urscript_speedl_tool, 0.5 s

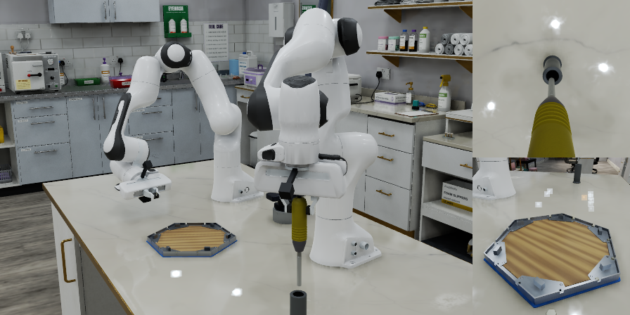R -307 601 1951, 62 25 -74, -77 0 -64, 2. L 133 398 1181, 1 100 0, -92 1 38, 34. Camera 707, 0 23 97, 100 2 0

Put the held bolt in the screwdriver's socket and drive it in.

speedl(in_tool([0.013, 0.000, -0.003, 0.00, 0.07, 0.02]), a=5) # right
rq_move(255) # right
speedl(in_tool([-0.030, 0.045, -0.002, 0.00, 0.00, 0.16]), a=5) # left
rq_move(169) # left
